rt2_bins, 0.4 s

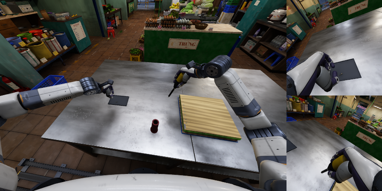R 570 -206 220, 2 29 -96, 99 13 6, 27, tips 16 24 124, 24 65 125, 6 67 125, -10 43 56, -22 42 51. L 587 216 94, 2 -26 -96, -99 -12 2, 3, tips 17 -34 107, 18 -60 108, 7 -43 74, -10 -41 66, -22 -39 59. Base. Head 0 48. Camera 129 0 599, 67 0 -74, 0 -100 0

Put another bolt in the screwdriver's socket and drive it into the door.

0 131 70 122 91 130 147 224 128 128 128 128 128 128 128 128 128 128 128 128 128 128 128 126 136 98 171 126 158 248 128 128 128 128 128 128 128 128 128 128 128 128 128 128 128 128 128 128 128 128
